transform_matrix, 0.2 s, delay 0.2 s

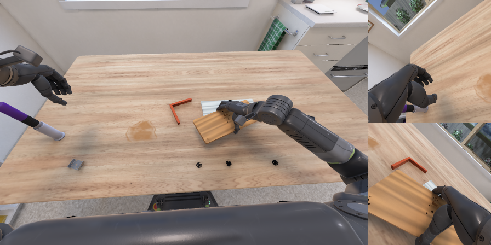R 412 -223 65, 0 7 -100, 93 37 3, 96, tips 15 -22 118, 20 114 119, 4 114 119, -12 113 118, -28 109 99. L 418 367 251, 0 0 -100, -98 -18 0, 32, tips 15 -23 124, 21 -70 125, 4 -70 125, -13 -71 122, -27 -73 109. Base. Head -3 53. Camera 109 -4 551, 53 -4 -85, -6 -100 1
right matrix: -0.370 0.929 -0.001 0.412 0.926 0.369 0.075 -0.223 0.070 0.027 -0.997 0.065; gripper: 0.096; thumb: 0.015 -0.022 0.118; index: 0.020 0.114 0.119; middle: 0.004 0.114 0.119; ring: -0.012 0.113 0.118; little: -0.028 0.109 0.099
left matrix: 0.179 -0.984 -0.005 0.418 -0.984 -0.179 0.004 0.367 -0.005 0.004 -1.000 0.251; gripper: 0.032; thumb: 0.015 -0.023 0.124; index: 0.021 -0.070 0.125; middle: 0.004 -0.070 0.125; ring: -0.013 -0.071 0.122; little: -0.027 -0.073 0.109
base: 0.000 0.000 0.000
head: -0.059 0.922

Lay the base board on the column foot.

right matrix: -0.126 0.992 0.016 0.421 0.989 0.125 0.082 -0.304 0.079 0.026 -0.997 0.067; thumb: 0.014 0.007 0.125; index: 0.021 0.096 0.125; middle: 0.004 0.112 0.119; ring: -0.012 0.103 0.121; little: -0.028 0.110 0.099
left matrix: 0.179 -0.984 -0.005 0.418 -0.984 -0.179 0.004 0.367 -0.005 0.004 -1.000 0.252; gripper: 0.033; index: 0.021 -0.071 0.125; middle: 0.004 -0.071 0.125; ring: -0.013 -0.072 0.122
